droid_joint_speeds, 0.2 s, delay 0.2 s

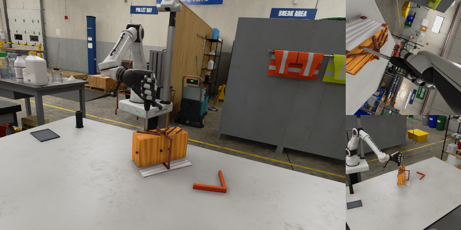R joints -27 27 97 -70 -78 4, 561 527 308, 48 81 -33, -86 51 2, 0, tips 92 136 113, 31 50 89, 8 51 78, -17 52 70, -42 62 70. Torso joints 482. Base. Camera 1173 1024 503, -81 -51 -30, -56 82 10

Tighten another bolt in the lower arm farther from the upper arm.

[0.00, 0.05, -0.01, 0.02, 0.01, -0.04, 1.00, 0.000, 0.000, 0.000, 0.000, 0.000, 0.000, 0.000, 0.000, 0.000, 0.000, 0.000, 0.000, 0.000, 0.000, 0.000, 0.000, 0.000, 0.000, 0.00]
